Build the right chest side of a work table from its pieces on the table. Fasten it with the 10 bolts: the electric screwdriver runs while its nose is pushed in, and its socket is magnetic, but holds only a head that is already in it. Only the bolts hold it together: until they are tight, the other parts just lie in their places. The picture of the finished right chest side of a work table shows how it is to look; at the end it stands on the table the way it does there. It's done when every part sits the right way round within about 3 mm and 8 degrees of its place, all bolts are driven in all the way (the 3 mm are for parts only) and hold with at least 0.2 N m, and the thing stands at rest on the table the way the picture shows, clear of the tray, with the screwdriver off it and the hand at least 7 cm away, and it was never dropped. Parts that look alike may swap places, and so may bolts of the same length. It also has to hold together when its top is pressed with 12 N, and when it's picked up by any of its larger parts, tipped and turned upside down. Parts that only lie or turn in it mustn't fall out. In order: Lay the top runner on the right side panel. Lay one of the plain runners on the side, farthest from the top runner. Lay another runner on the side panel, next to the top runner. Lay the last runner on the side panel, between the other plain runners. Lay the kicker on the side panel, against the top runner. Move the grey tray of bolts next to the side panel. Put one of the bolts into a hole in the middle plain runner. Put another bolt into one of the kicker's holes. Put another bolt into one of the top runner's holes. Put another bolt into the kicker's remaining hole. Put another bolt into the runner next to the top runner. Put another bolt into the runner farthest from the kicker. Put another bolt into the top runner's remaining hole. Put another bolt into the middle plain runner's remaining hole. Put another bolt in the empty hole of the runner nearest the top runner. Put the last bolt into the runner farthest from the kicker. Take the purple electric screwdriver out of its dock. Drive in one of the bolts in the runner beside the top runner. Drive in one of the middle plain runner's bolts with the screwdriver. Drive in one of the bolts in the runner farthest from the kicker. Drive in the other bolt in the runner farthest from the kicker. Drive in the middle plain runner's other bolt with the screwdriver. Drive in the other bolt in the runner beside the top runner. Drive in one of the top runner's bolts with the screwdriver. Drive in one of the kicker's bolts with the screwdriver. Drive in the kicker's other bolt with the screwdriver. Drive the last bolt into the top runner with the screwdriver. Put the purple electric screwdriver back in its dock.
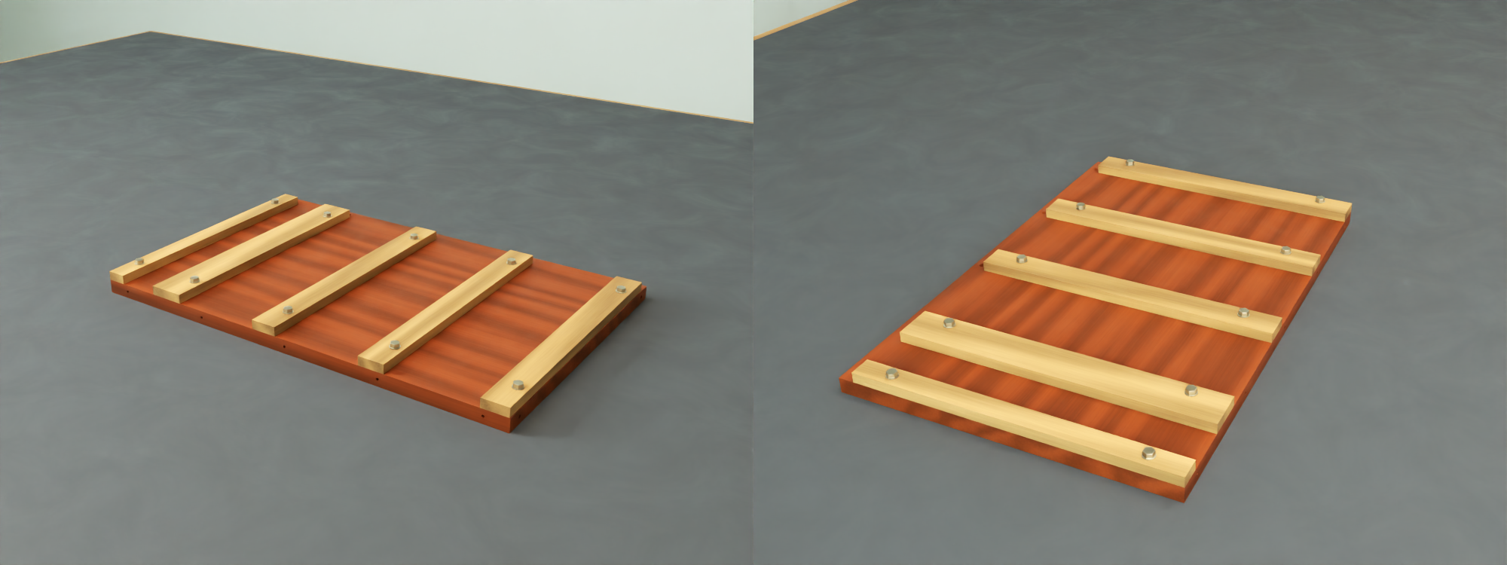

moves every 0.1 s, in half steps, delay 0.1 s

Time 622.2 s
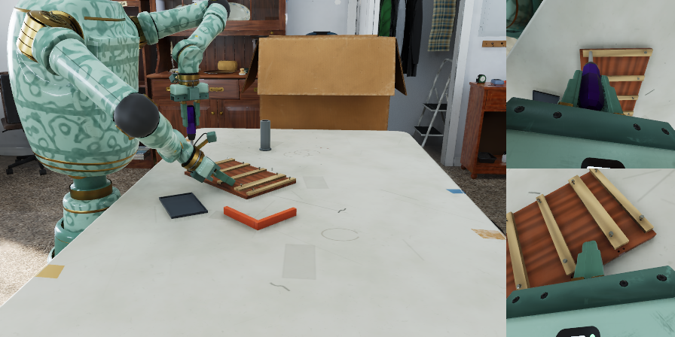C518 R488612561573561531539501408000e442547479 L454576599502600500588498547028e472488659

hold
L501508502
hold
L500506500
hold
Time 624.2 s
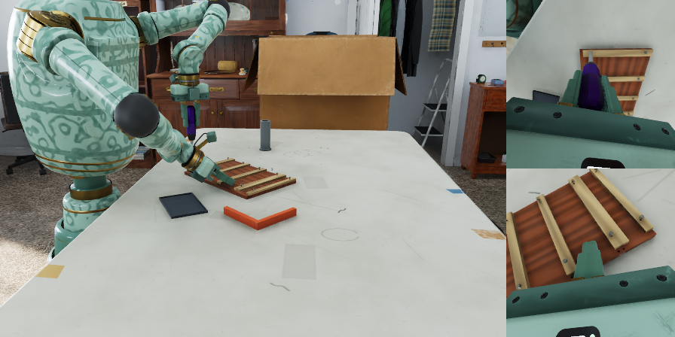C518 R488612561573561531539501408000e442547479 L454577599502600500588499547028e472489659

hold
hold
L503496501
L503474503
L513464512
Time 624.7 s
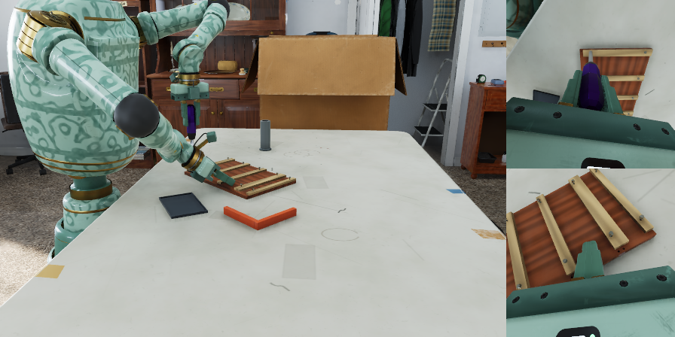C518 R488612561573561531539501408000e442547479 L454575600501600499588499547028e472488660

L534468530
L550482544
L557492550
L559496549
L559496549
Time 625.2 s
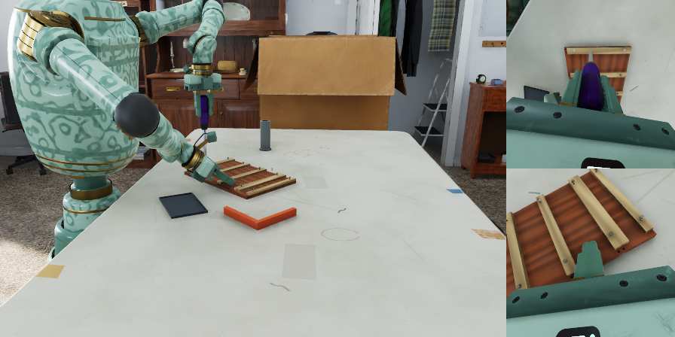C518 R488612561573561531539501408000e442547479 L465570609501600499588500547028e465486673

L557498550
L554498547
L547498541
L539496532
L526498522
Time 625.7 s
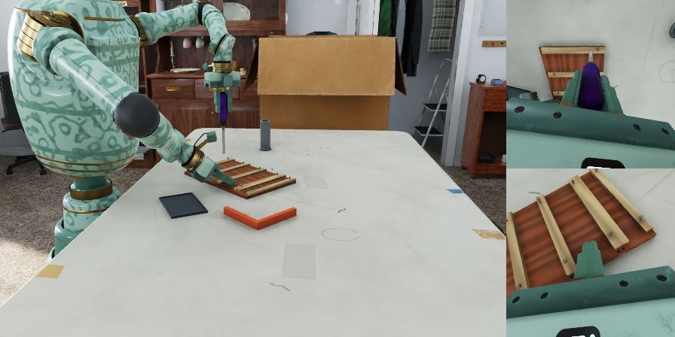C518 R488612561573561531539501408000e442547479 L479570621501600499588500547028e458489684

L513498510
hold
hold
hold
Le501508502
hold
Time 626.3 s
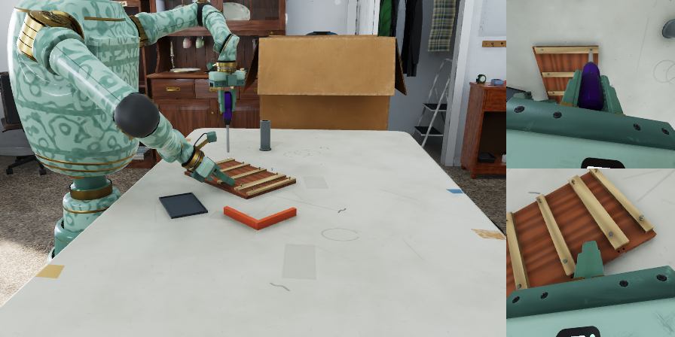C518 R488612561573561531539501408000e442547479 L482569623501600499588499547028e457490686

hold
R497516499
hold
hold
R497514497
hold
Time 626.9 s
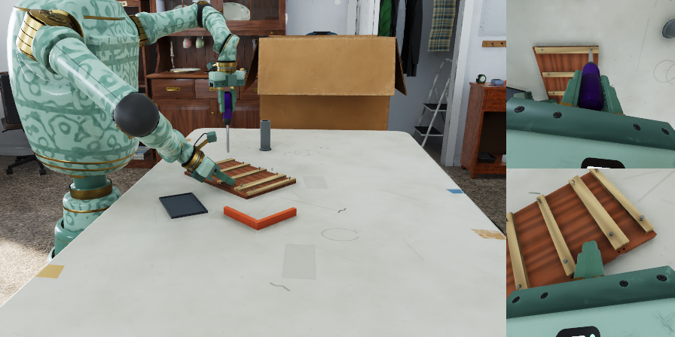C518 R488612561573561531539501408000e441546480 L482569623501600499588499547028e457491686

hold
hold
hold
hold
hold
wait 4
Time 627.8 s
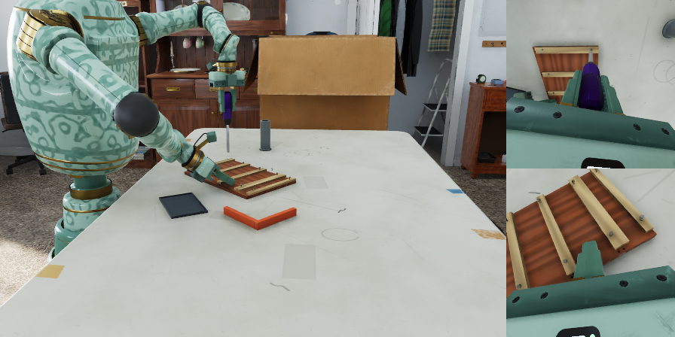C518 R488612561573561531539501408000e441546479 L482569623501600499588499547028e457491686

hold
hold
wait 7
L500504500
L499512503
L499516503
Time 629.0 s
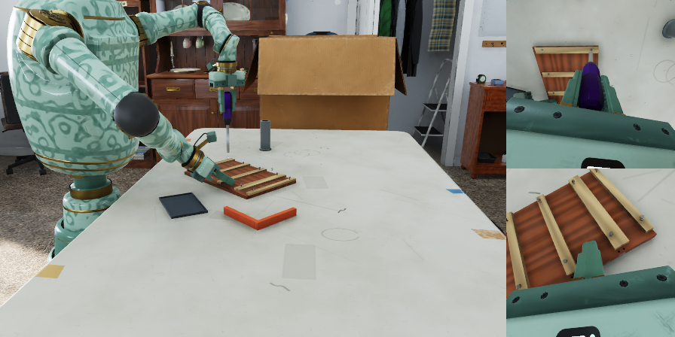C518 R488612561573561531539501408000e441546479 L482570623501600499588499547028e457491686

L499514503
L501510502
L500508500
L500506500
hold
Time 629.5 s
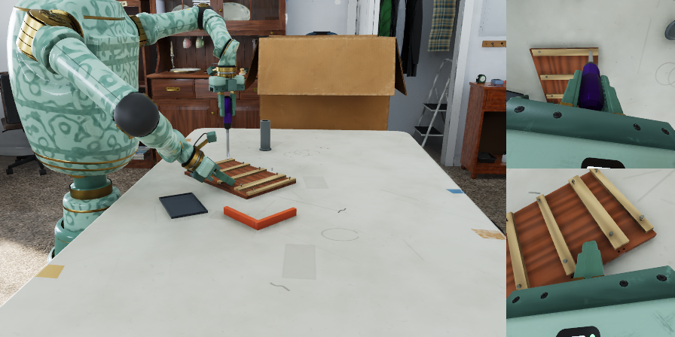C518 R488612561573561531539501408000e441546479 L482573624501600499588499547028e458493686

L500502500
hold
L500502500
hold
hold
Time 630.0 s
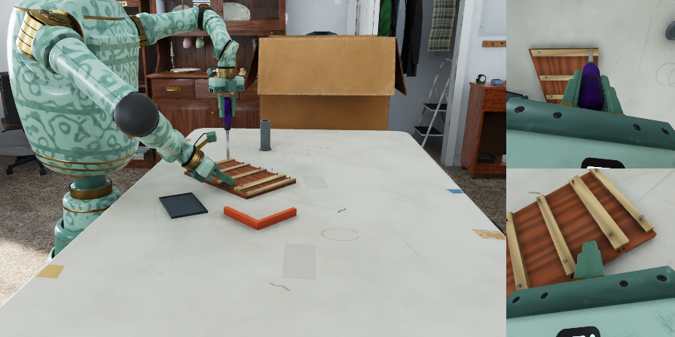C518 R488612561573561531539501408000e441546479 L482574624501600499588499547028e458494686

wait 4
Le497530510
L502502499
R499514498 L502504499500500500500
L502504499
hold
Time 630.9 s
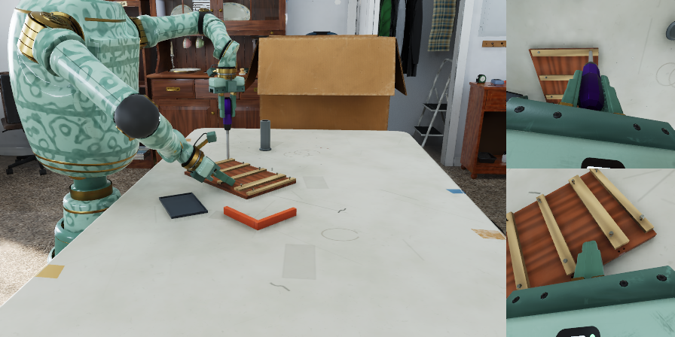C518 R488612561573561531539501408000e442547479 L482575624501600499588499547028e457498688

L500504500
hold
L502506499
hold
L503504501
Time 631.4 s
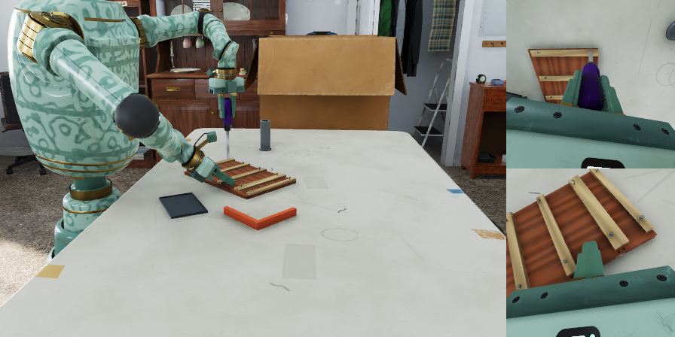C518 R488612561573561531539501408000e442547479 L482575624502600499588499547028e458498688

R497516499 L503506501
L501506502
hold
L500506500
hold
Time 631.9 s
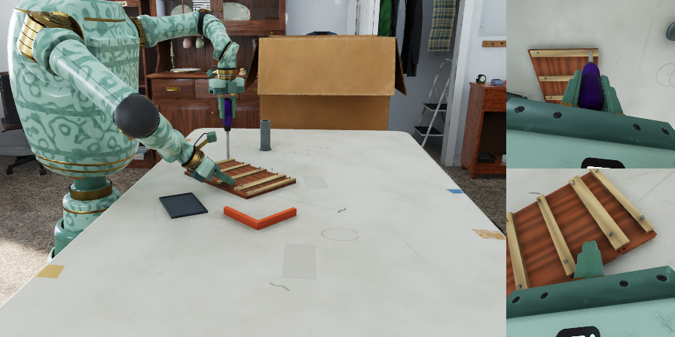C518 R488612561573561531539501408000e442547479 L482575624501600499588499547028e457498688

L501506497
hold
L502506499
hold
L503506501
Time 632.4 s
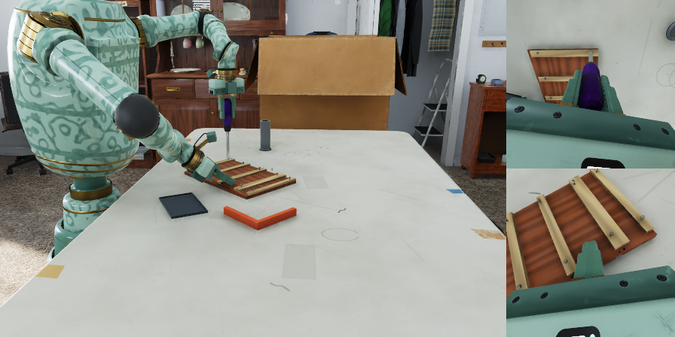C518 R488612561573561531539501408000e442547479 L482575624502600500588499547028e458498687

hold
L502506499
hold
L500506500
hold
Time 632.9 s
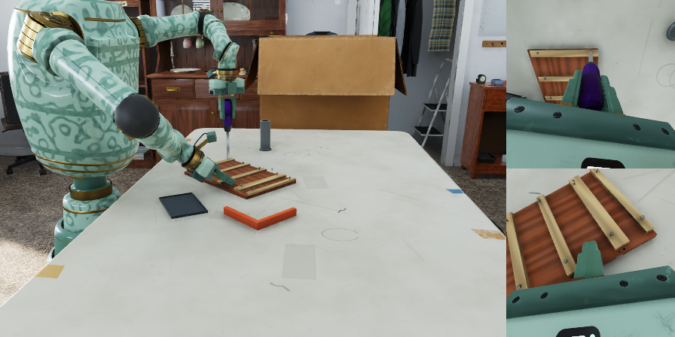C518 R488612561573561531539501408000e442547479 L482576624501600500588499547028e458498687

hold
L502506499
L502508499
hold
hold
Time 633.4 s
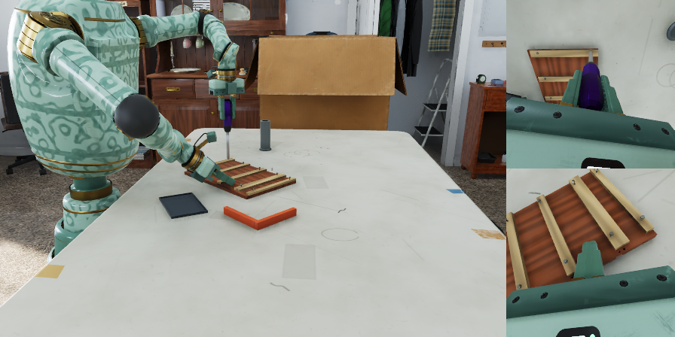C518 R488612561573561531539501408000e442547479 L482576624502600500588499547028e458498687

hold
hold
hold
hold
hold
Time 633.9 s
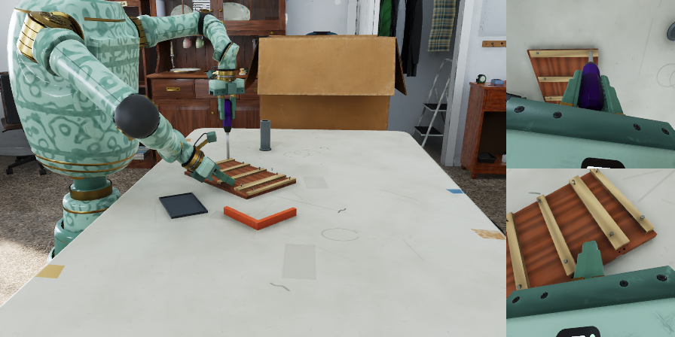C518 R488612561573561531539501408000e442547479 L482576624502600500588499547028e458498687

hold
hold
L502506499
hold
hold
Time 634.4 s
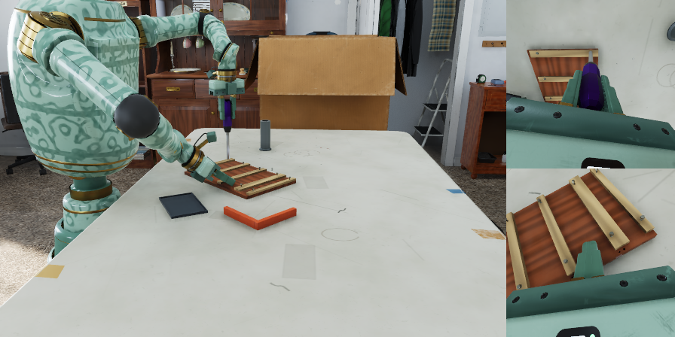C518 R488612561573561531539501408000e442547479 L482576624501600500588499547028e458498687

L500506500
hold
hold
L502508499
hold
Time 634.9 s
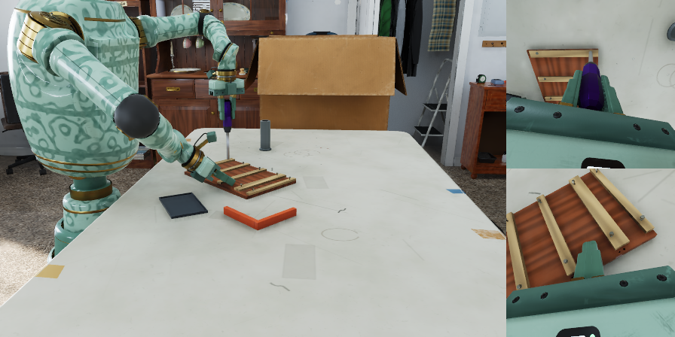C518 R488612561573561531539501408000e442547479 L482576624502600499588499547028e458498687

hold
hold
hold
hold
hold
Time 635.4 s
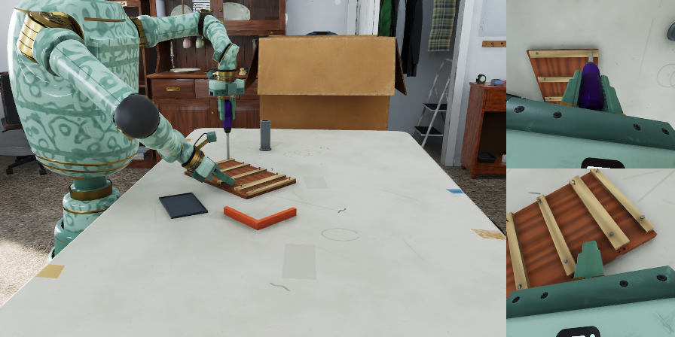C518 R488612561573561531539501408000e442547479 L482577624502600500588499547028e458499687

hold
hold
hold
L502508499
hold
